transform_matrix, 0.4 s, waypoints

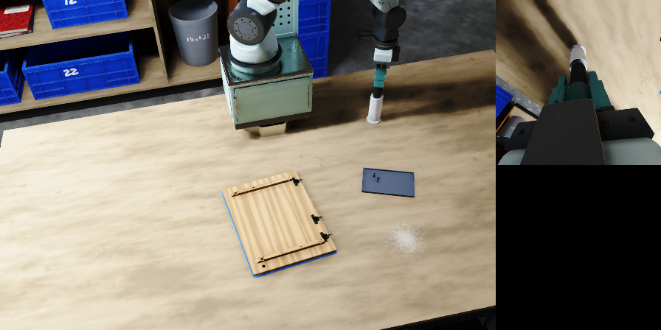R 99 339 165, 0 0 -100, 91 -42 1, 36. Camera 1352 -247 1173, -70 9 -71, 18 98 -6
matrix: 0.421 0.907 0.004 0.099 0.907 -0.421 -0.005 0.339 -0.003 0.006 -1.000 0.165; gripper: 0.036

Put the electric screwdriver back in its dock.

matrix: 0.421 0.907 0.005 0.099 0.907 -0.421 -0.003 0.339 -0.001 0.006 -1.000 0.164; gripper: 0.062
